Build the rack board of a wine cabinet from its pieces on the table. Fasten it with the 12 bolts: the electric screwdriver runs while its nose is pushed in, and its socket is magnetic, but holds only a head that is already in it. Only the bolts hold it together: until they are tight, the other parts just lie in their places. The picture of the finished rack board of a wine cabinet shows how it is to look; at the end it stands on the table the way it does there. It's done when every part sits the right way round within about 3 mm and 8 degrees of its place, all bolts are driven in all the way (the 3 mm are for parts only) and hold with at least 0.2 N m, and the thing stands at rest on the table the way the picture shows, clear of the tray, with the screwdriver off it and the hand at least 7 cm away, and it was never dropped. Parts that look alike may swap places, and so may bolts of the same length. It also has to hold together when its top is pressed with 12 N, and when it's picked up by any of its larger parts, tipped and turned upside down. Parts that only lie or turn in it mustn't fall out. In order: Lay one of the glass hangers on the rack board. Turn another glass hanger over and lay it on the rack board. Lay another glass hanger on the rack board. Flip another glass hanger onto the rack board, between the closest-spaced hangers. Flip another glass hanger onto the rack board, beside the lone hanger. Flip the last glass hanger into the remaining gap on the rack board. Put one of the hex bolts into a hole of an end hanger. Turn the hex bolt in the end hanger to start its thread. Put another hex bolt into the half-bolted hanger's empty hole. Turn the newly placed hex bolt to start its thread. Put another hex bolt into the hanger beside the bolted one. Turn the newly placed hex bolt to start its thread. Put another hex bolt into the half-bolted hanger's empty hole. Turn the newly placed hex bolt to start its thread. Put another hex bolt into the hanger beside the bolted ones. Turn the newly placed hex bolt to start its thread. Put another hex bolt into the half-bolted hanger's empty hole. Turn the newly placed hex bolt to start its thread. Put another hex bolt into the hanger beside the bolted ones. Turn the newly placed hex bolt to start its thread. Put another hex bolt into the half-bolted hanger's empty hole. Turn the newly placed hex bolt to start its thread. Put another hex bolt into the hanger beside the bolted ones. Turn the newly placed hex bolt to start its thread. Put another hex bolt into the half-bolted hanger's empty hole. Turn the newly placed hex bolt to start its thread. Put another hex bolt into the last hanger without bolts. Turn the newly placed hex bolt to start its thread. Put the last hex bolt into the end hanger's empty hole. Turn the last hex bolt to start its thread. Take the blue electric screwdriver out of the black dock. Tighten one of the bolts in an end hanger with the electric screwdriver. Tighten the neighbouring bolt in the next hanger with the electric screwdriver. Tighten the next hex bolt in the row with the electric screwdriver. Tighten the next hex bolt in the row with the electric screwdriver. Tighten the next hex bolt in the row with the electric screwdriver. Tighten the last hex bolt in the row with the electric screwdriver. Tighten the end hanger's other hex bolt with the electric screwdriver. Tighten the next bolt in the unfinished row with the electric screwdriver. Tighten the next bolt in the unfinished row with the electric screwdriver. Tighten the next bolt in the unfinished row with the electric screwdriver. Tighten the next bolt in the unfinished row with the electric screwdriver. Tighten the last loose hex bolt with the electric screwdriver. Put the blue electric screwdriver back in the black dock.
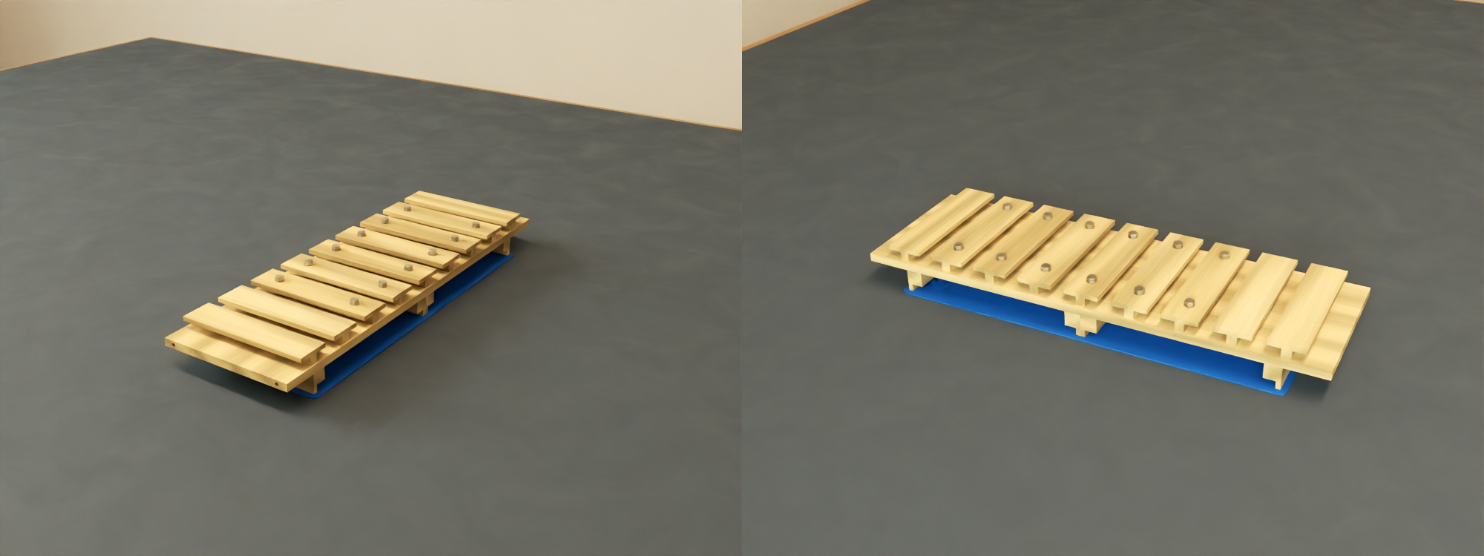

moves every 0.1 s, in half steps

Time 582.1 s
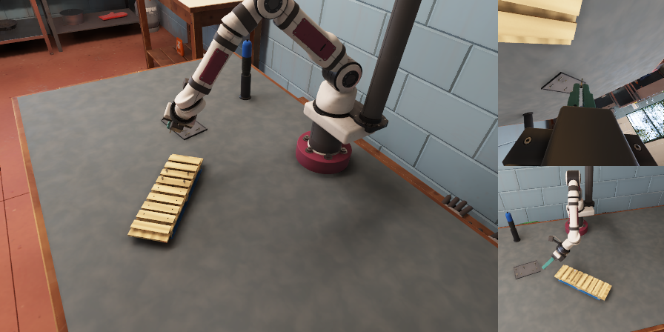C541 R448651467463568564409460490006

R492500398554444506500
R488502397552444505500
R489502395552444503500
R492502394554444504500
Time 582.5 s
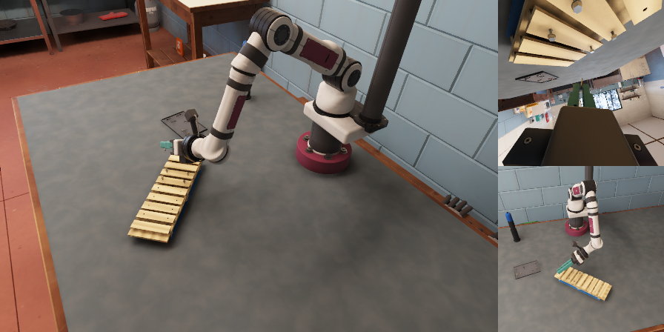C541 R446651446436541565423470443006

R493504396554444506500
R493510401550446504500
R493512412544452502500
R494514427538460502500
